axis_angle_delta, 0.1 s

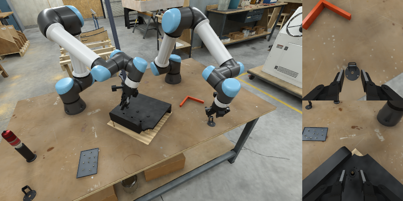R 373 -120 152, -10 -46 -88, -98 20 1, 31. L 626 363 73, -28 15 -95, 47 88 0, 40. Camera 1076 -218 724, -72 29 -63, 41 91 -5

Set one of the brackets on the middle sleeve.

right position: 0.0 0.0 0.0
left position: -0.7 0.4 -1.9; rotation: 0.59 -0.21 0.78 0.5
